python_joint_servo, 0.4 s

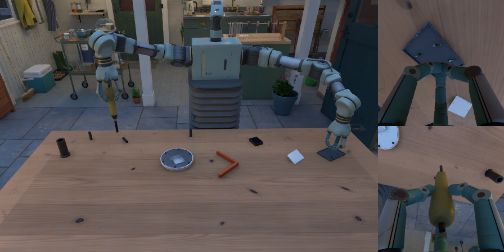R joints 130 60 -119 74 -118 126 -109, 485 -500 1072, 0 0 -100, -26 -97 0, 25, tips 0 -20 145, 18 11 145, -18 10 146. L joints 84 61 -97 64 -115 92 -8, 515 540 806, 0 0 -100, 96 29 0, 0, tips 0 5 143, 5 -1 143, -5 -4 143. Torso joints 305. Base. Camera 1535 -150 1545, -86 -1 -51, 0 100 -1
right.servo_j([2.261, 1.047, -2.081, 1.289, -2.063, 2.199, -1.902])
right.gripper.move(0.025)
right.move_thumb(0.000, -0.020, 0.145)
right.move_index(0.018, 0.011, 0.145)
right.move_middle(-0.018, 0.010, 0.146)
left.servo_j([1.460, 1.071, -1.694, 1.121, -2.003, 1.611, -0.142])
left.gripper.move(0.000)
left.move_thumb(0.000, 0.005, 0.143)
left.move_index(0.005, -0.001, 0.143)
left.move_middle(-0.005, -0.004, 0.143)
torso.move(0.305)
base.move(0.000, 0.000, 0.000)

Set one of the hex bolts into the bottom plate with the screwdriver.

right.servo_j([2.264, 1.046, -2.082, 1.288, -2.063, 2.202, -1.903])
right.gripper.move(0.010)
right.move_thumb(0.001, 0.009, 0.128)
right.move_index(-0.016, -0.011, 0.116)
right.move_middle(0.015, -0.009, 0.121)
left.servo_j([1.510, 1.081, -1.704, 1.134, -2.019, 1.663, -0.161])
left.gripper.move(0.032)
left.move_thumb(0.000, -0.017, 0.127)
left.move_index(-0.025, 0.014, 0.115)
left.move_middle(0.024, 0.014, 0.115)
